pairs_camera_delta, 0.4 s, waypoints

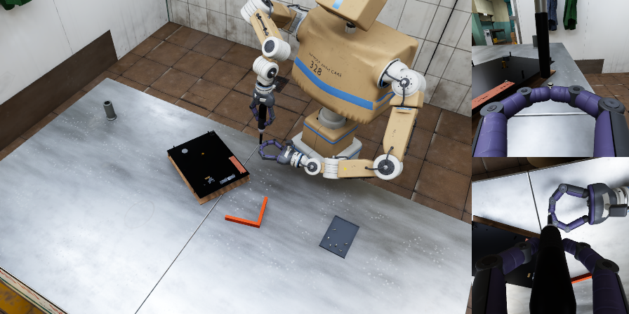R 100 -139 1514, 0 68 73, 74 49 -45, 22, tips 0 -19 145, 0 20 146. L 99 -46 1627, -87 -35 35, 49 -65 57, 0, tips 0 6 130, 0 -6 131. Base. Camera 1270, 0 -66 -75

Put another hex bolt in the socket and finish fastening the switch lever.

R: position x=+3 y=+0 z=+6 rotation rx=+0.1 ry=+1.1 rz=+1.3 grip=-15 thumb thumb_x=+0 thumb_y=+28 thumb_z=-15 index index_x=+0 index_y=-41 index_z=-24 | L: grip=+1 thumb thumb_x=+0 thumb_y=-2 thumb_z=+0 index index_x=+0 index_y=+6 index_z=-4
